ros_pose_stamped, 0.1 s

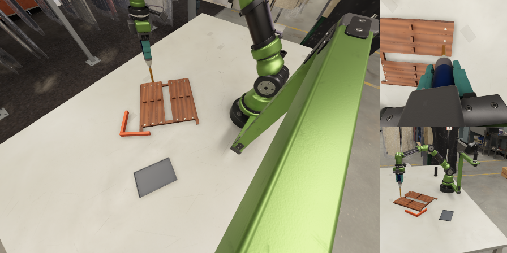R 503 116 190, 1 14 -99, 86 -50 -6, 34. Camera 19 448 528, 28 -38 -88, -80 -59 0
pose: {position: {x: 0.5031, y: 0.1163, z: 0.1898}, orientation: {x: -0.865, y: -0.497, z: -0.039, w: 0.057}}
gripper: {position: 0.0340}

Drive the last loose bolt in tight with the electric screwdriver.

pose: {position: {x: 0.4809, y: 0.1072, z: 0.1939}, orientation: {x: -0.867, y: -0.498, z: -0.013, w: 0.014}}
gripper: {position: 0.0010}
